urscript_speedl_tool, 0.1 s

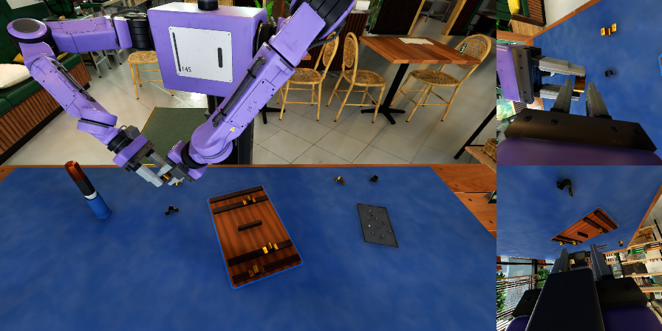R -234 468 463, 68 71 -19, 27 0 96, 41. L -216 459 455, -68 71 19, 68 71 -18, 28. Base. Camera 634, 1 68 74, 100 -2 0

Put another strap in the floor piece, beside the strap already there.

speedl(in_tool([0.000, 0.000, 0.000, 0.00, 0.00, 0.00]), a=5) # right
rq_move(170) # right
speedl(in_tool([0.000, 0.000, 0.000, 0.00, 0.00, 0.00]), a=5) # left
rq_move(255) # left
set_base([0.000, 0.000, 0.00])
